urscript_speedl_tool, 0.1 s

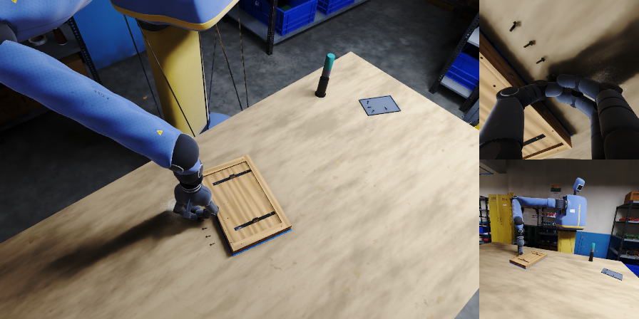R -131 945 477, 0 100 0, -98 0 19, 0, tips 0 -5 157, 15 6 159, -15 4 159. Base. Camera 954, 0 80 60, 100 -1 0

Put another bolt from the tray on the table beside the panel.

speedl(in_tool([-0.005, -0.008, 0.010, 0.00, 0.00, 0.00]), a=5)
rq_move(255)
set_thumb([0.000, 0.000, 0.000])
set_index([0.000, 0.000, 0.000])
set_middle([0.000, 0.000, 0.000])
set_base([0.000, 0.000, 0.00])
